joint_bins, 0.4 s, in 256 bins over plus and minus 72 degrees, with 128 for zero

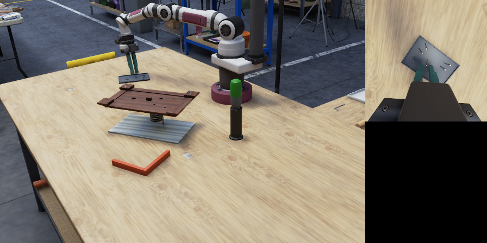R joints 68 76 32 -28 98 163, 211 -488 31, -3 18 -98, 99 15 0, 14. Camera 957 1205 667, -45 -77 -45, -84 53 -6

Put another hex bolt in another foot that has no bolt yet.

128 132 123 128 129 129 44
